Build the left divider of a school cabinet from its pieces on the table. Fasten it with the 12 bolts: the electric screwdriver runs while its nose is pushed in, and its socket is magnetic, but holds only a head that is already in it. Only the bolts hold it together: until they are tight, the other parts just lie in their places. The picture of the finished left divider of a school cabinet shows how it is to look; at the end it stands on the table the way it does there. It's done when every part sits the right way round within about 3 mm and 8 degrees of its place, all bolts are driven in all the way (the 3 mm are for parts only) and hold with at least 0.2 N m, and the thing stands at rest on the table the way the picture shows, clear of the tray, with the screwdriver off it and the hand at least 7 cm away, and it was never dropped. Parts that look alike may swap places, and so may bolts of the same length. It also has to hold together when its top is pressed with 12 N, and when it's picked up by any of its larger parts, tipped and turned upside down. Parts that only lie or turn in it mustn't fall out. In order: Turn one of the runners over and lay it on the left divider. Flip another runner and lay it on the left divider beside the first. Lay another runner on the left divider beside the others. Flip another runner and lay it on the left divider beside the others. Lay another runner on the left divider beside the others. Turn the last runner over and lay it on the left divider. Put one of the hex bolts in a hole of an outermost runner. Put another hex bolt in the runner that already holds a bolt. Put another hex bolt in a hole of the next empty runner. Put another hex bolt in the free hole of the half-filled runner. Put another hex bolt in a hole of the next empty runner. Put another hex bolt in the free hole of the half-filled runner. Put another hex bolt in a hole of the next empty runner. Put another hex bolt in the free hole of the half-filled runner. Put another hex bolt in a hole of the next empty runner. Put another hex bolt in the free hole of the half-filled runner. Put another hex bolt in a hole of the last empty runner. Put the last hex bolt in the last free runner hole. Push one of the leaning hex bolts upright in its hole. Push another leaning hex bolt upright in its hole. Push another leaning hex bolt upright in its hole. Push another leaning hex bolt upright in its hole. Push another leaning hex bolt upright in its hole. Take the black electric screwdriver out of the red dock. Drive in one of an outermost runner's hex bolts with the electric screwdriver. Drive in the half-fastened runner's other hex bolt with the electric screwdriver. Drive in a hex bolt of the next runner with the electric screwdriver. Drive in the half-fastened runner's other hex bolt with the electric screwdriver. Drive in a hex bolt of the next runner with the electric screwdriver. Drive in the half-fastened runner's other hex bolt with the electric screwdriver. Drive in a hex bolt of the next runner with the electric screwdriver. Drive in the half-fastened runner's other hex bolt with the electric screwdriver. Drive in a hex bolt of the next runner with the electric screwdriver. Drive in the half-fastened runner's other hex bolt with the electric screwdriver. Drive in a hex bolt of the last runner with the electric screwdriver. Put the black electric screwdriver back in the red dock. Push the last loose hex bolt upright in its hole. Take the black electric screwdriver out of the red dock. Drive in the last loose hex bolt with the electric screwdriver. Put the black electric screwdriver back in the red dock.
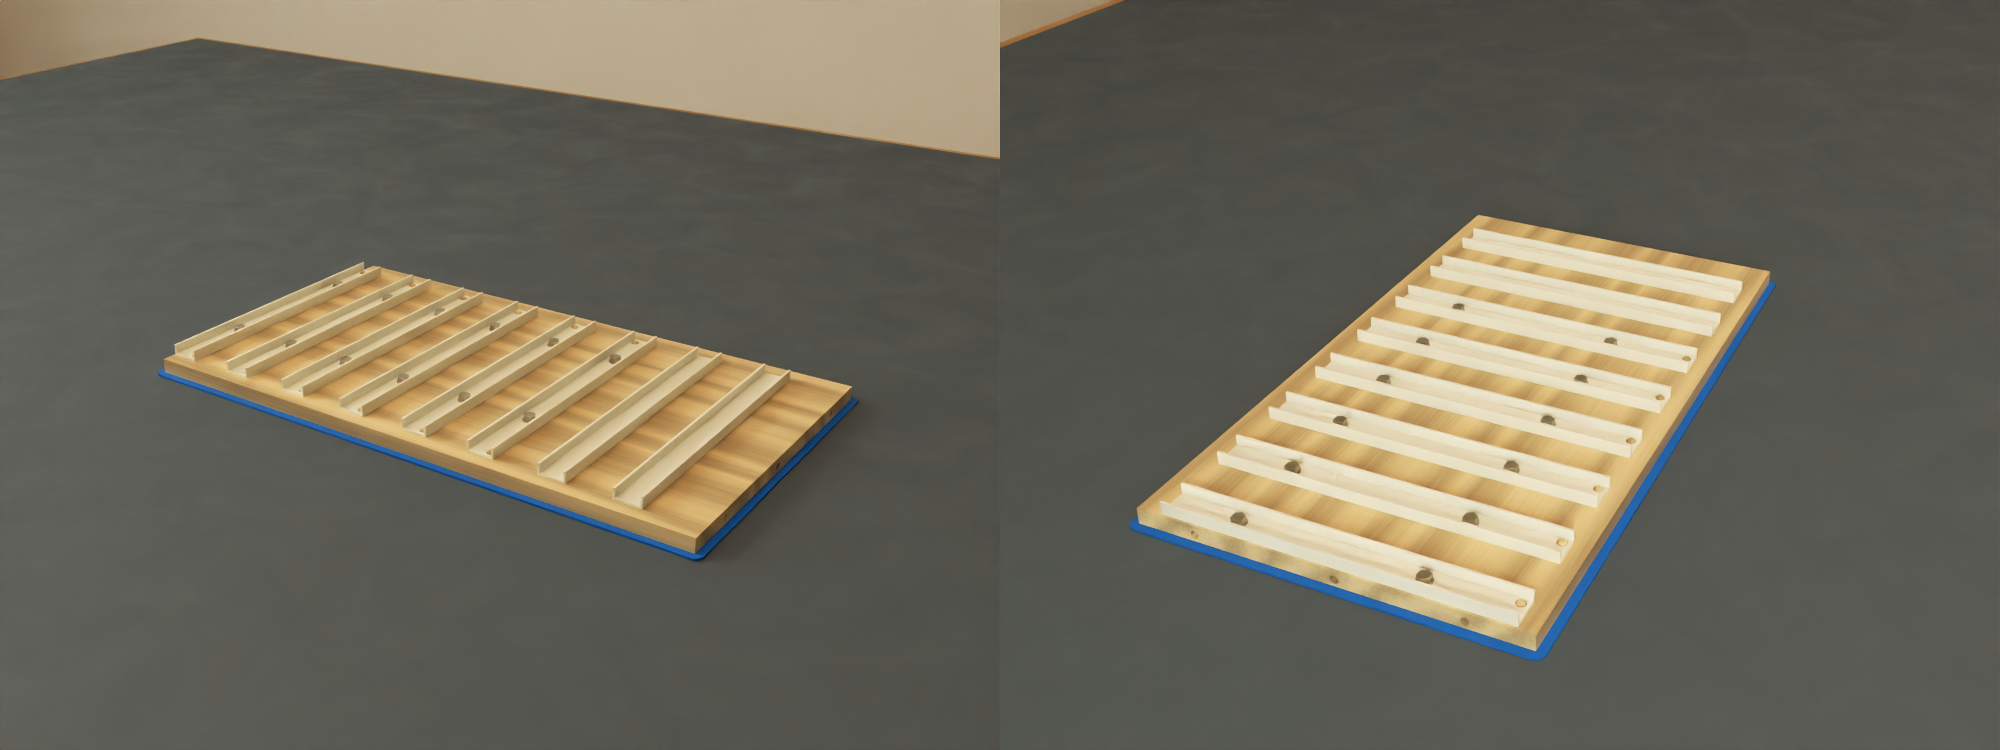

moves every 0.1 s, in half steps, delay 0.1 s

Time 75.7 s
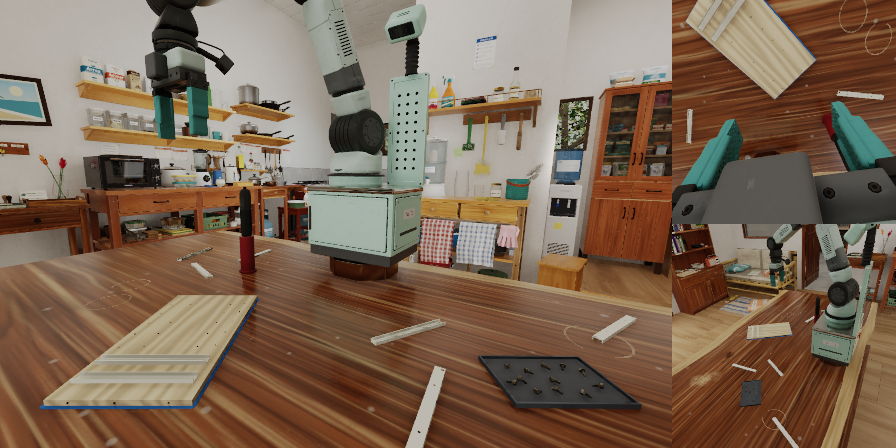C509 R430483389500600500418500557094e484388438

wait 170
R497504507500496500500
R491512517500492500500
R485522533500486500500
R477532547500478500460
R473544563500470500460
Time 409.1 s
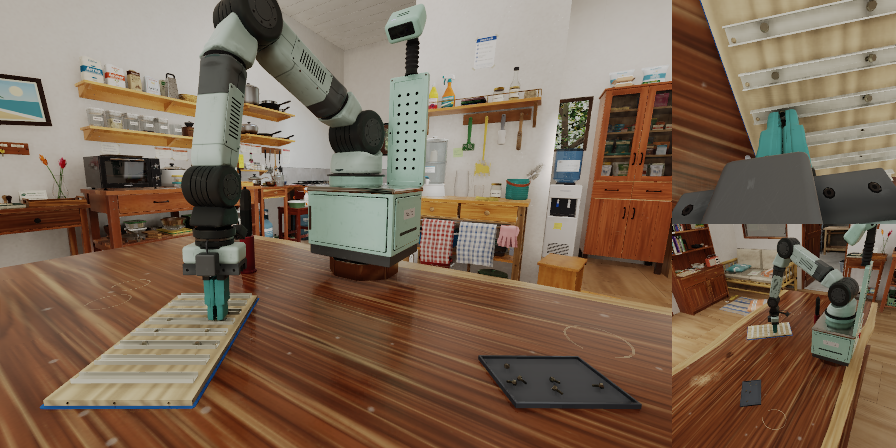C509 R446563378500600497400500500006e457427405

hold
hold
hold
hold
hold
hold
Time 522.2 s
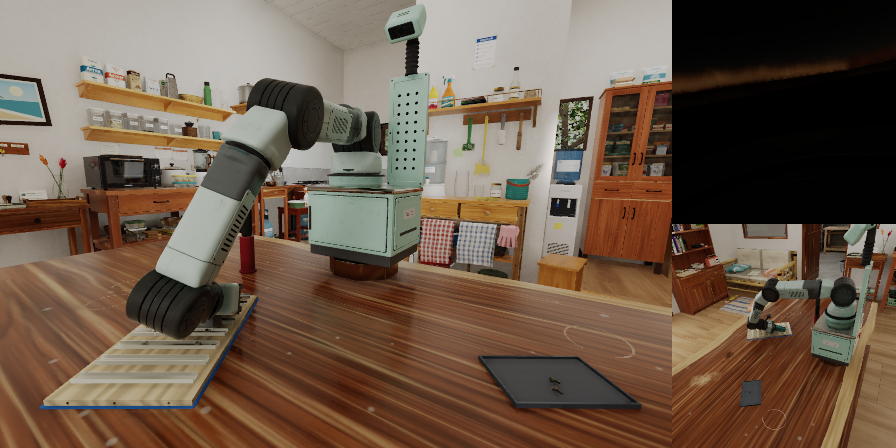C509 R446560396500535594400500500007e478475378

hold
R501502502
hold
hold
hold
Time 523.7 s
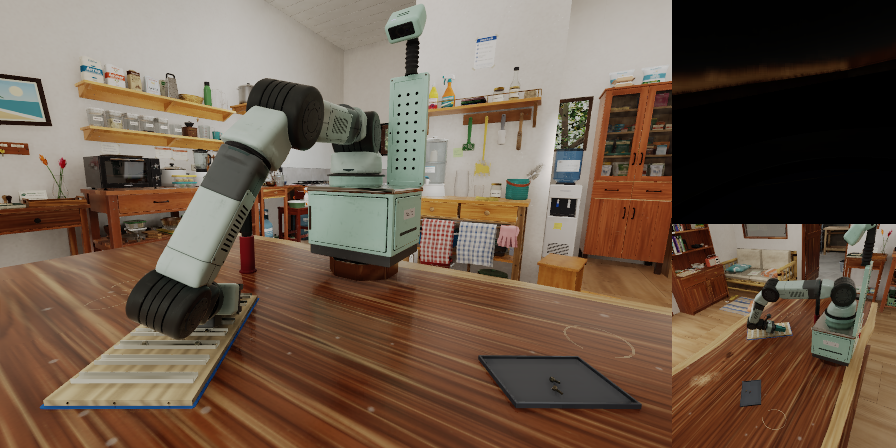C509 R446560396500535594400500500007e478475378

hold
hold
hold
hold
hold
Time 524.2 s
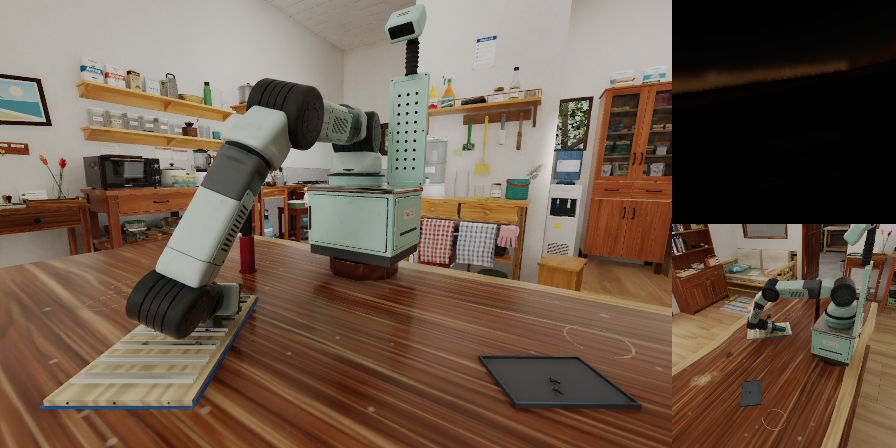C509 R446560396500535594400500500007e478475378

hold
hold
hold
hold
hold
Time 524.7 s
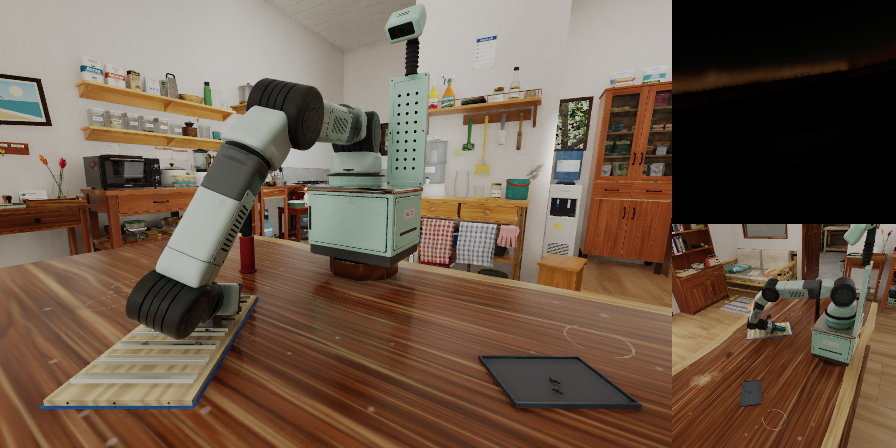C509 R446560396500535594400500500007e478475378

hold
hold
hold
hold
hold
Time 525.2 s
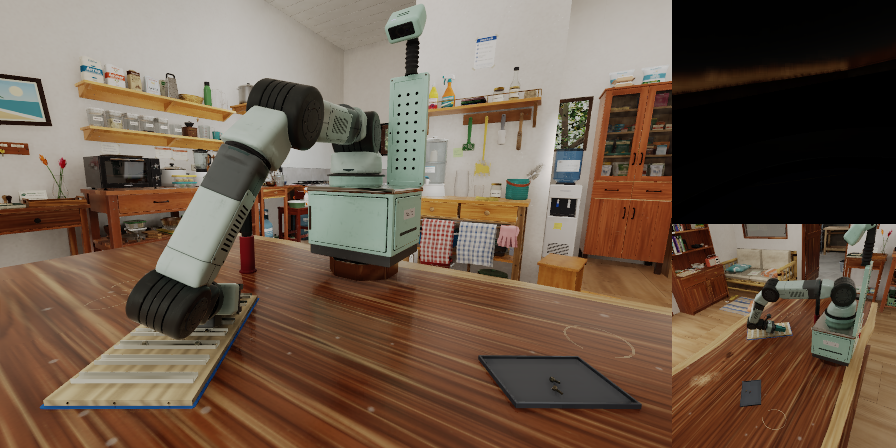C509 R446560396500535594400500500007e478475378

hold
hold
hold
hold
hold
hold
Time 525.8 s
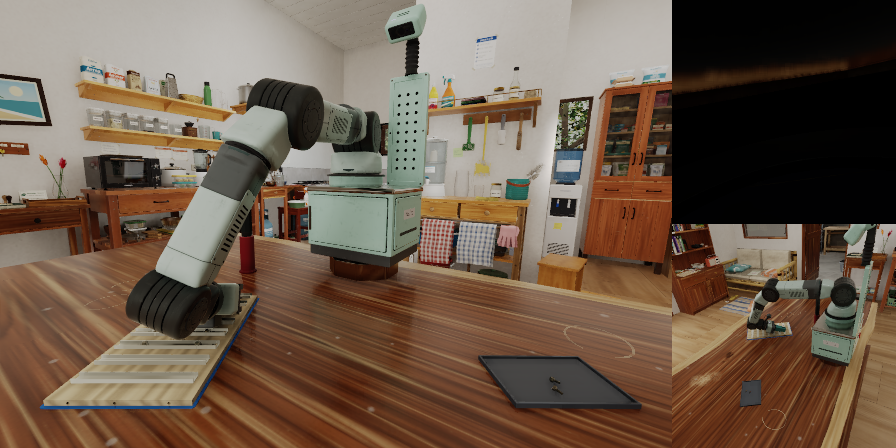C509 R446560396500535594400500500007e478475378

hold
hold
hold
hold
hold
hold
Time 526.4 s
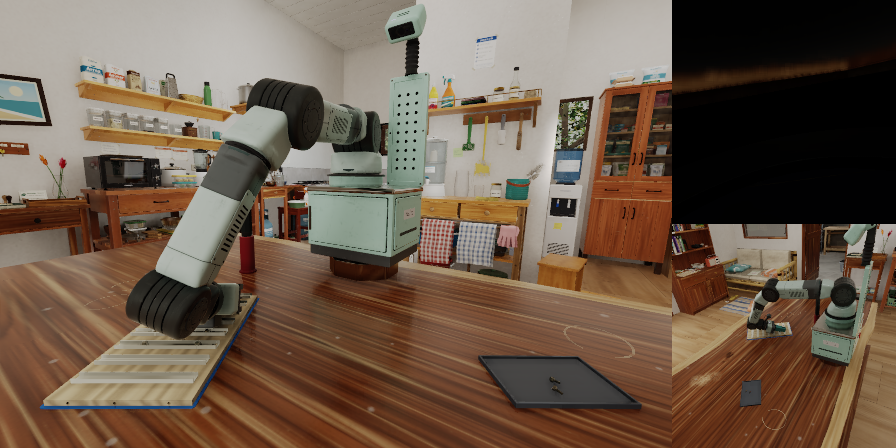C509 R446560396500535594400500500007e478475378

hold
hold
hold
hold
hold
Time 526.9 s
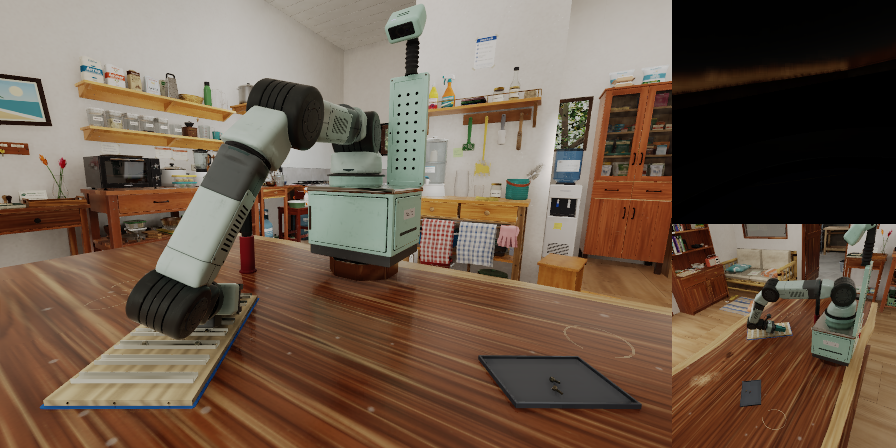C509 R446560396500535594400500500007e478475378

hold
hold
hold
hold
hold
